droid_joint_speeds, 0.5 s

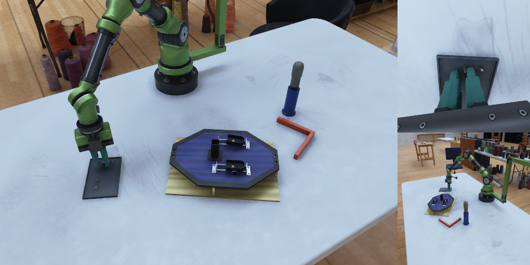R joints 54 41 -2 93 -6 51 -64, 282 -390 21, 8 -1 -100, 18 98 1, 14. Camera 1015 -469 768, -64 36 -68, 49 87 -1

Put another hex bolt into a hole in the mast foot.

[0.00, 0.01, 0.00, 0.02, 0.01, -0.04, 0.01, 0.85]
